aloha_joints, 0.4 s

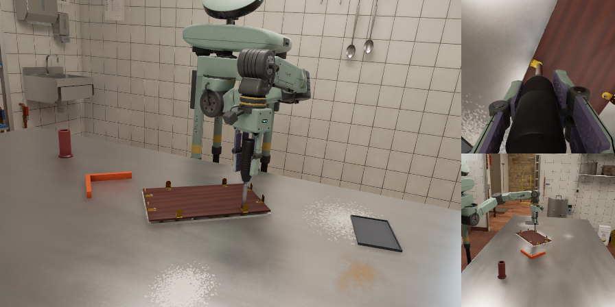R joints -73 107 82 83 76 99 16, 718 280 134, 2 2 -100, -47 -88 -2, 34. Torso joints 544. Base. Camera 1494 492 403, -91 -30 -29, -34 94 8
[-1.273, 1.859, 1.432, 1.444, 1.318, 1.721, 0.277, 0.28, 0.544, 0.000, 0.000, 0.000]

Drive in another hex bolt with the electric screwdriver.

[-1.272, 1.851, 1.439, 1.443, 1.318, 1.717, 0.279, 0.00, 0.543, 0.000, 0.000, 0.000]
